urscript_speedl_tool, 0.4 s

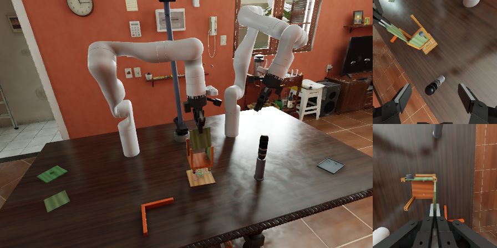R 36 374 734, 6 100 -4, 18 -5 -98, 2. L 300 333 827, -41 90 -11, 42 30 86, 85. Camera 665, -2 43 90, 100 5 0

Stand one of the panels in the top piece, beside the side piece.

speedl(in_tool([0.004, 0.005, 0.002, 0.07, -0.04, -0.02]), a=5) # right
rq_move(255) # right
speedl(in_tool([0.000, 0.000, 0.000, 0.00, 0.00, 0.00]), a=5) # left
rq_move(0) # left
